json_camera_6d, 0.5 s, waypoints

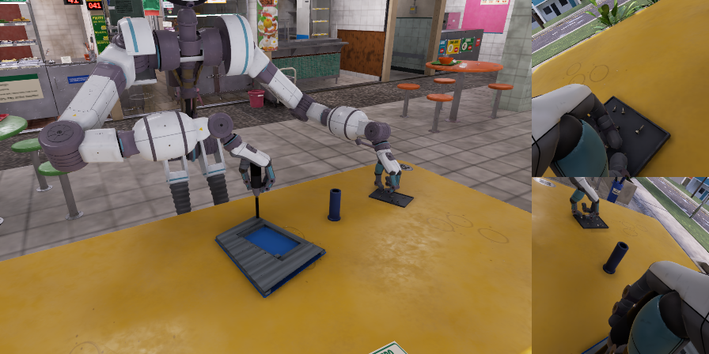R -29 30 1263, 2 89 46, 99 6 -15, 24, tips 21 31 153, 34 73 154, 9 77 153. L 485 58 1499, -7 93 35, -46 -35 82, 0, tips 24 -43 133, 27 -74 136, 9 -54 93. Base. Camera 1458, -3 -91 -42
{"right": {"position": [-0.029, 0.030, 1.263], "rotation": [0.162, -0.461, 0.873, 0.987, 0.058, -0.153], "gripper": 0.024, "thumb": [0.021, 0.031, 0.153], "index": [0.034, 0.073, 0.154], "middle": [0.009, 0.077, 0.153]}, "left": {"position": [0.485, 0.058, 1.499], "rotation": [-0.883, 0.102, -0.458, -0.463, -0.345, 0.817], "gripper": 0.000, "thumb": [0.024, -0.043, 0.133], "index": [0.027, -0.074, 0.136], "middle": [0.009, -0.054, 0.093]}, "base": [0.000, 0.000, 0.000]}

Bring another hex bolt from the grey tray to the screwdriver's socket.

{"right": {"position": [-0.029, 0.037, 1.266], "rotation": [0.163, -0.461, 0.873, 0.986, 0.058, -0.153], "gripper": 0.009, "thumb": [0.023, 0.063, 0.143], "index": [0.031, 0.058, 0.148], "middle": [0.008, 0.063, 0.147]}, "left": {"position": [0.487, 0.071, 1.503], "rotation": [-0.883, 0.102, -0.458, -0.463, -0.346, 0.816], "gripper": 0.000, "thumb": [0.024, -0.043, 0.134], "index": [0.026, -0.074, 0.136], "middle": [0.009, -0.054, 0.093]}, "base": [0.000, 0.000, 0.000]}
